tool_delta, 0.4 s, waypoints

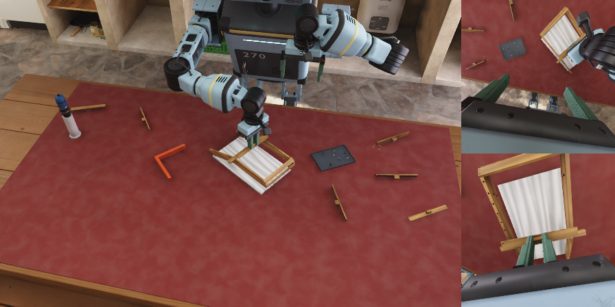R 48 1123 1074, 0 100 0, -73 0 -69, 17. L 207 863 1136, 1 100 1, -97 0 23, 110. Base. Camera 1241, -2 74 67, 100 3 0

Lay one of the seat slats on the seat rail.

R502502518500500499493 L500500500
